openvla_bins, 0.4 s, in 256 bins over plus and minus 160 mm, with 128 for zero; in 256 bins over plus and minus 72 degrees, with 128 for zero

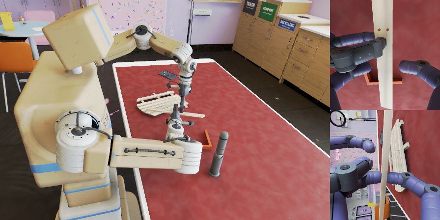R 50 13 1119, 4 -36 93, -7 93 36, 1, tips 0 -11 130, 0 7 130. L 82 5 1107, -9 91 40, 11 -39 92, 38, tips 0 28 130, 0 -27 131. Base. Camera 758, 6 -83 -56

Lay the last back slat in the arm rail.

128 128 128 128 128 128 0 128 128 127 128 128 128 127 137 132 128 128 128 77 128 128 128 128 128 128 128 128 128
